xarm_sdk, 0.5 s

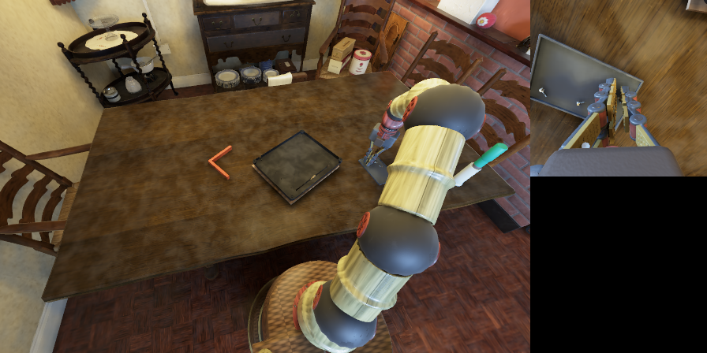R 541 -421 782, 0 0 -100, 80 60 0, 6. Base. Camera 47 170 1528, 56 -13 -82, -22 -97 0
arm.set_servo_cartesian([541.4, -421.2, 781.6, -180.0, -0.2, 127.0])
arm.set_gripper_position(39)
base.move(0.0, 0.0, 0.0)

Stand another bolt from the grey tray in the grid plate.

arm.set_servo_cartesian([538.0, -388.2, 838.0, -179.2, -2.1, 124.0])
arm.set_gripper_position(37)
